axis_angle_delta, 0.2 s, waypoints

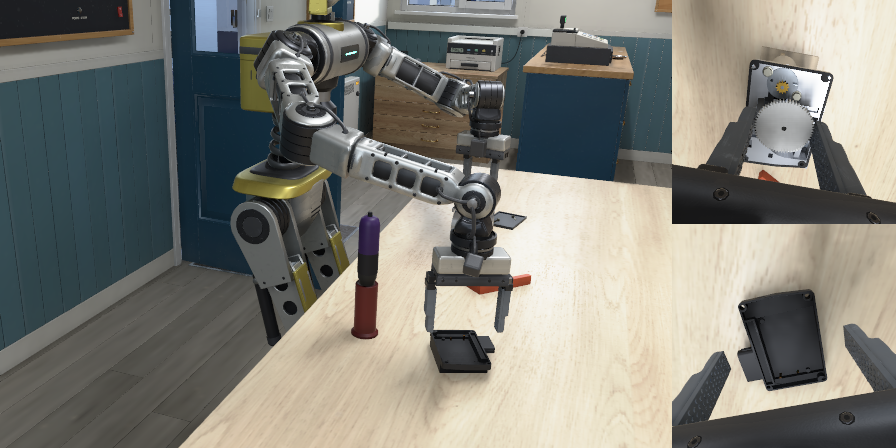R 482 -488 839, 0 0 -100, -92 -39 0, 100. L 408 80 907, 0 0 -100, 99 -16 0, 48. Base. Camera 616 -1488 1338, -31 89 -33, 94 34 3

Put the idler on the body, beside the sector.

right position: 0.0 0.0 0.0
left position: 0.0 0.0 -0.5; rotation: 0.83 0.07 0.56 2.7; gripper: 3.8
base: 0.0 0.0 0.0
